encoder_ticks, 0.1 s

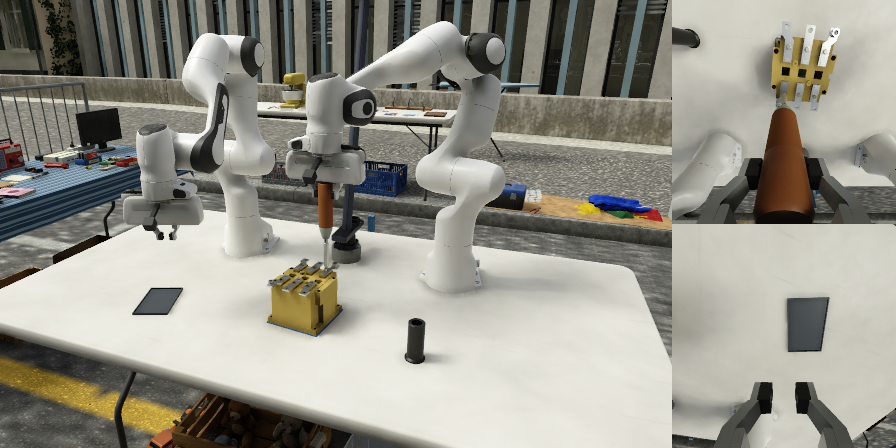R joints 0 -11 5 150 1 41 -197, 481 -331 216, 0 0 -100, 34 -94 0, 20. L joints 17 -27 26 143 13 63 -146, 350 71 337, 0 0 -100, 0 -100 0, 37. Camera 1435 523 689, -87 -34 -35, -36 93 0
2043,1921,2100,3759,2063,2513,-190,20,2236,1738,2346,3672,2196,2760,388,37

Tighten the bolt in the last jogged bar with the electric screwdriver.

2043,1921,2100,3759,2063,2513,-190,20,2237,1739,2345,3679,2197,2752,388,0
